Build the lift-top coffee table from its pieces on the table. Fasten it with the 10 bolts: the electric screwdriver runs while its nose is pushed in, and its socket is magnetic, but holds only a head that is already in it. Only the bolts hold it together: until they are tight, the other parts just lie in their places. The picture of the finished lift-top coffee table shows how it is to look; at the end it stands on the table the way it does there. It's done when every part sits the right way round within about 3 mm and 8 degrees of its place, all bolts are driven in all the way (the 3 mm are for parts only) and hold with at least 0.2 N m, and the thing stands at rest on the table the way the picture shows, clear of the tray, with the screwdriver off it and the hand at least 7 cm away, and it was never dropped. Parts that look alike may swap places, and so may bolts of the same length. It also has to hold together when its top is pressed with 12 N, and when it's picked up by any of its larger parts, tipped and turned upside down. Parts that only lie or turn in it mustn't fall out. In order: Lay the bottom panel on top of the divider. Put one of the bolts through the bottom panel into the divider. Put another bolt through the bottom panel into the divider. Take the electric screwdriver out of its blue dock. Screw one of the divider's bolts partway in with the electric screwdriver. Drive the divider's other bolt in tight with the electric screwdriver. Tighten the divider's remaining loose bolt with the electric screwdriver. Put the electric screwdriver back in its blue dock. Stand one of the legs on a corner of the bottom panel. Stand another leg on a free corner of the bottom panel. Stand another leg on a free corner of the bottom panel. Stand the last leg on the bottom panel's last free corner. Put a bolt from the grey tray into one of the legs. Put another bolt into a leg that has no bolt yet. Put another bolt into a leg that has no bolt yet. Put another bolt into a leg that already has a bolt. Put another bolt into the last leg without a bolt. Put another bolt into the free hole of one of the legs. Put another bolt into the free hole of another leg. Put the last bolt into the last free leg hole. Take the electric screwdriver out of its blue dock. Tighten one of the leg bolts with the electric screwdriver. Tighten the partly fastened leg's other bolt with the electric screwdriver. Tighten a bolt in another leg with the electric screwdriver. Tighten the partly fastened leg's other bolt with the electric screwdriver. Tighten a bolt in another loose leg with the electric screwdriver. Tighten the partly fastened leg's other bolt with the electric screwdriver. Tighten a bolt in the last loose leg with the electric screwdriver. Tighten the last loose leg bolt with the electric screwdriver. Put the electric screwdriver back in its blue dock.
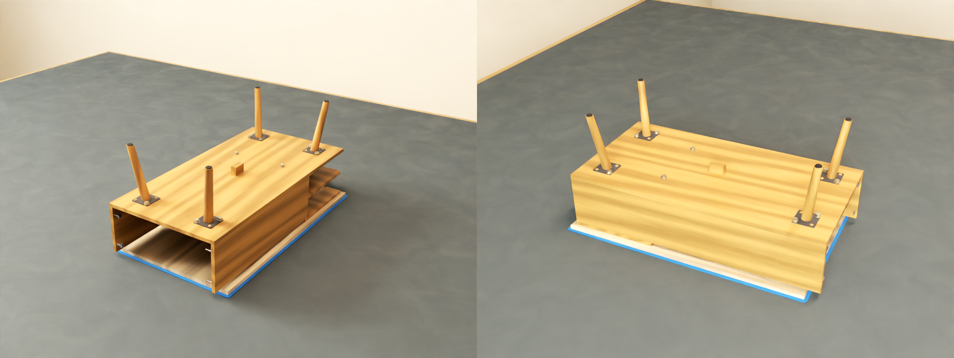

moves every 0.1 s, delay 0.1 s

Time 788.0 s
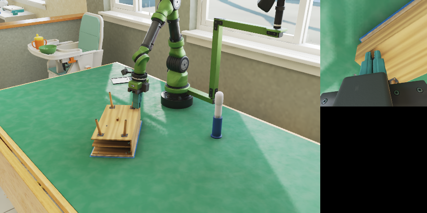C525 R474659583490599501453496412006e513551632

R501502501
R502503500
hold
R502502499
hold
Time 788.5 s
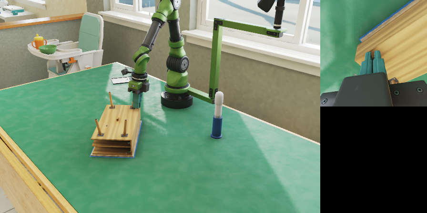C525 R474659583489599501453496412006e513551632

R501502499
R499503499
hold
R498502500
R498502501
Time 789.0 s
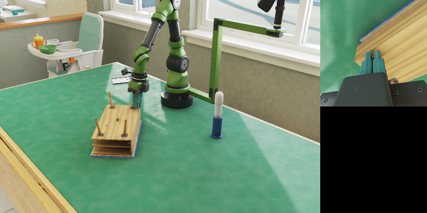C525 R474659583490599501453496412006e512551631

R498502502
R500501502
R501502501
hold
R500502501
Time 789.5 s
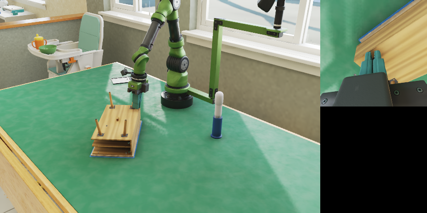C525 R474660583490599500453495412006e512551631

R500502500500500500500
R500503500
hold
R500502500
R500502500
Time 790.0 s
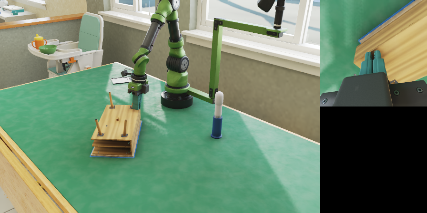C525 R474661583489599500453495412006e512551631

R501503501
hold
R500504500
R500503500
R500503500500499500500
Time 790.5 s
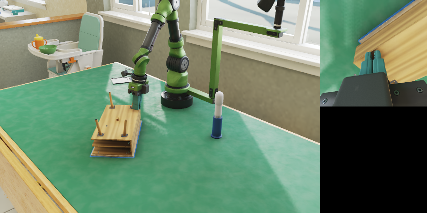C525 R474661583489599501453495412006e512551630

R500502500
hold
R500500500
hold
hold
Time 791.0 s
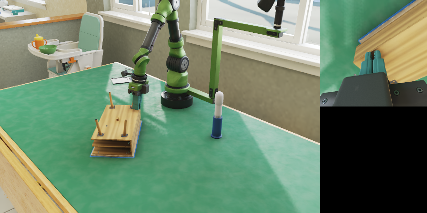C525 R474661583489599500454495412006e512551631

hold
hold
R500500500500500500514
R500500500500500500505
hold
hold
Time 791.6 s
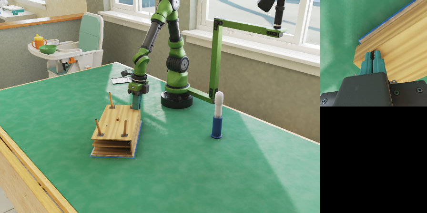C525 R474661583489599500454495412006e512551631

hold
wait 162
R501499499
R503496498
R506493497
R509489497
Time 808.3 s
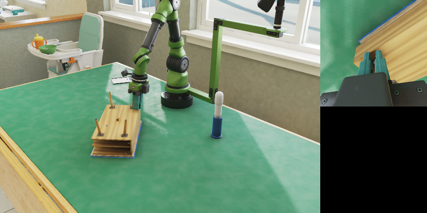C525 R475660582489599500454495412011e513551631

R515483501500500500509
R522477510
R523476517
R518480518
R509485519
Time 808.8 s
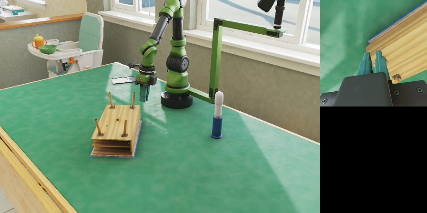C525 R484649587489599500454495412020e524549644

R498490522
R485497525
R472504529500501500500
R466508533500505500500
R466509537499512501500
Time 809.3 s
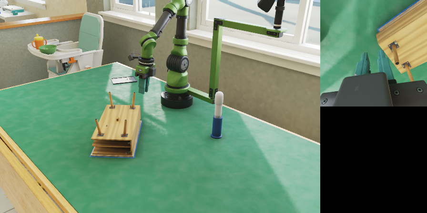C525 R477647600489599500453495412020e528549649

R467508541498521502500
R468508544496529503500
R469507545495535504500
R470507546495538504500
R473506547494538504500
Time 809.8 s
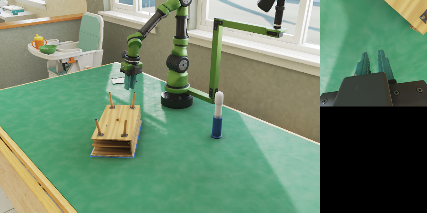C525 R460651622485599499418487445020e526549649

R476505548493538504500
R481505549493537504500
R485503551493537503500
R491501553492537503500
R497500554492536503500
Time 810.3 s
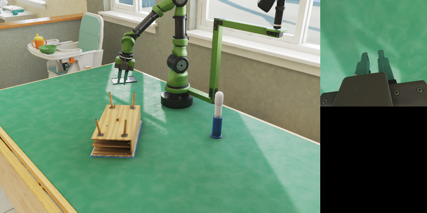C525 R450653649479598498403479512020e523549648

R501499554491536503500
R502498554491535503500
R504498553491535503500
R505500552491534502500
R506501552490534502500
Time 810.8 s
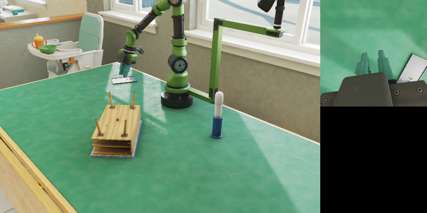C525 R451653678472596498433482572020e519549649

R506502552489533502500
R505505552490531502500
R502511552491528502500
R498517550493522502500
R493524547496513501500e446525525
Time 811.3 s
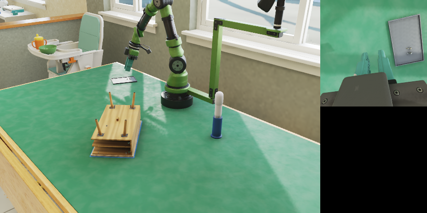C525 R453656706467594497483498599020e496554654

R489528542498506500500e444532524
R488528537e447537521
R489525530e458535516
R492520520e470528510
R495515510e480520504
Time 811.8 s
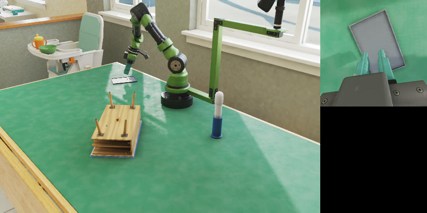C525 R448670726466594497492501600020e471572665

R497511503
R498508500e492508499
R500504499
hold
hold
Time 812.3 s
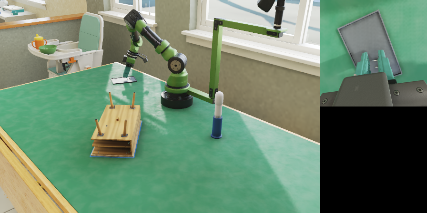C525 R447675728466594497492500600020e468576665

hold
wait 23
R500502500
R500504500e495506499
R500505500
R499505500e493508498
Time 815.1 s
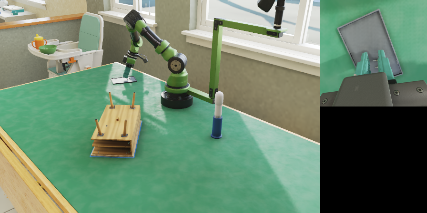C525 R447676728466594497492500600020e466577665

R500506500
R500505501
R500504501
hold
R500501500
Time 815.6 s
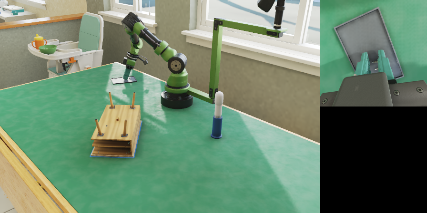C525 R447678728466594497492500600020e464580665

R500501500
R500502500
hold
R500501500
R500500500500500501480
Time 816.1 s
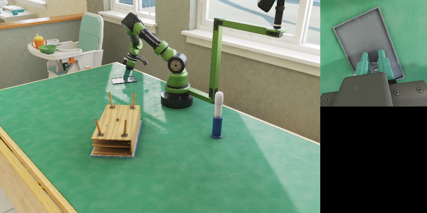C525 R447679728466594497492500600020e464580666

hold
hold
hold
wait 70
R500497500
R499494500
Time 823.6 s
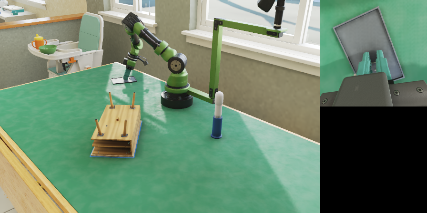C525 R447679728466594497492500600014e465579666

R499490500
R497487498
R488484489498499503500e503492489
R479482478497497505500
R473480468496496507500
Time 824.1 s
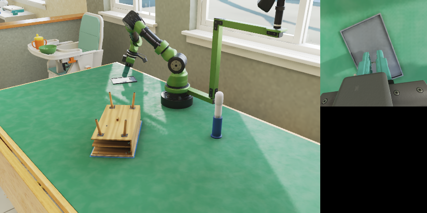C525 R443672725463593495491502600014e467575661

R470477463494495508500
R470475460493494508500
R472474460494494508500e514484482
R475474459494494508500
R477474458493494507500
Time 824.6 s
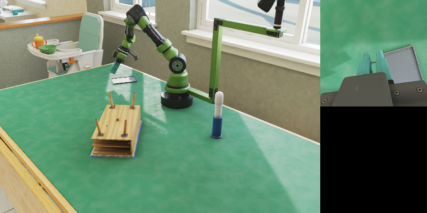C525 R428659704451586482480509598014e475566651

R480476455492494506500
R483479453491494504500
R486480450491495502500e515490484
R488481448490495500500
R491483448490496498500
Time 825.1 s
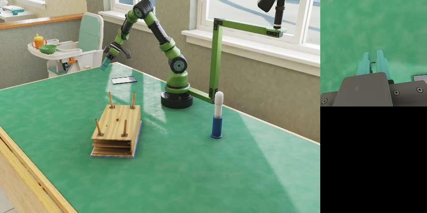C525 R419647679448578465470522593014e484559643

R494485448490497495500
R497487448490497493500
R501488448490497491500
R505489448491498489500
R508489447492499488500
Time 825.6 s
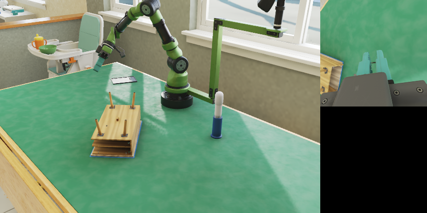C525 R417639651459575448469542585014e492556637

R512490447492500486500e515496488
R515491448493500484500
R517493449496501482500
R519495450498502481500
R522497451500503481500
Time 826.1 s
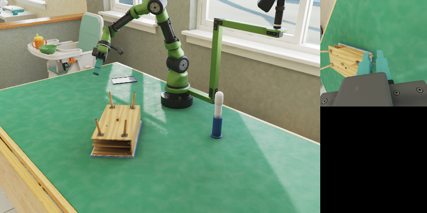C525 R424635623481578440484558580014e500553631

R526498452501505480500
R529498455504506479500
R530499457507508479500e512500488
R531500459510510479500
R533502461513512479500
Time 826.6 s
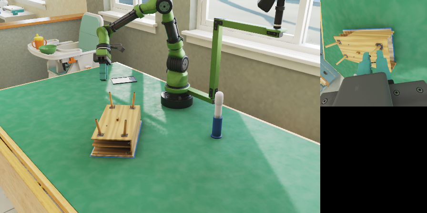C525 R439634598505585447515551584014e508553626

R535505463517516480500
R537508465521520482500
R535511468524524485500e518508470
R531513472526527489500
R525516476526530494500
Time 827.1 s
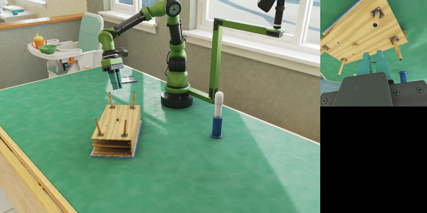C525 R458638579521595476556508582014e516556612

R520518479526532498500e517518465
R514519481524532502500e510516473
R511520482523532506500e506514479
R510521482520533511500e506513482
R511521482518533514500e507513483
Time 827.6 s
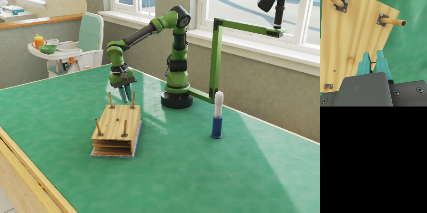C525 R467648568515598510592483534014e522565598

R510518484513528514500e507512486
R507516487509522513500e506510488
R504514492505513508500
R502513497501506503500e498504496
R501510499
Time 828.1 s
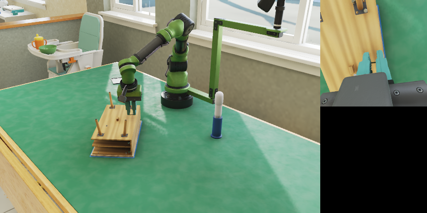C525 R471657562502597525600500494014e524569592

R500507499e494499501
R500505499
R500503500501500500515e495498502
R500501501501500500506
hold
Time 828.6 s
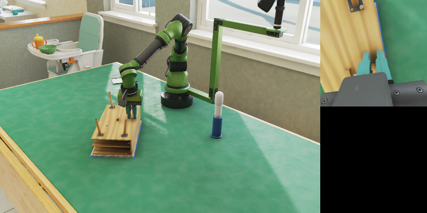C525 R471660562502597526600500493014e522569592

R500500500
hold
hold
hold
R500498500
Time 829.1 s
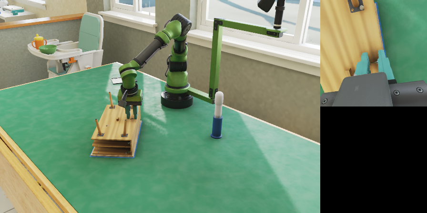C525 R471660562502597525600500493020e522569592

R500496500500499500500
R499494500499495501500
R499494500498489502500e499491510
R498496500498482503500e497488514
R497498499498478503500
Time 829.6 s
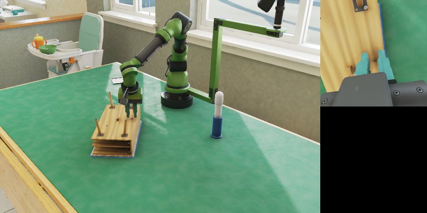C525 R471658561498597524600502504020e522565596

R497498499499476504500
R498499499500475504500e499490515
R499499498500474505500
R498498498501475505500
R498498499502476505500e500493512
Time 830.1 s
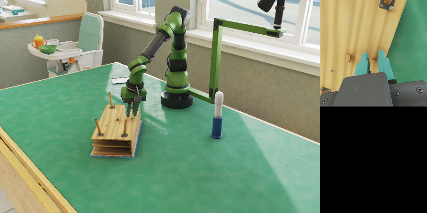C525 R469657561480596517587509548020e522561603

R499498499503476506500
R499499499504476506500e500494510
R500500498505476506500e498495509
R500500498505476507500
R500500498506477507500e501497506
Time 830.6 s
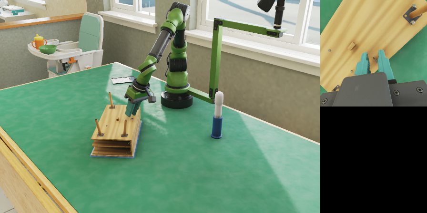C525 R469657560463592511556513582020e522558608

R500499497507477508500
R500499497508478508500e501498504
R501499498508480507500
R500499498507483506500e499499503
R501500498506487505500
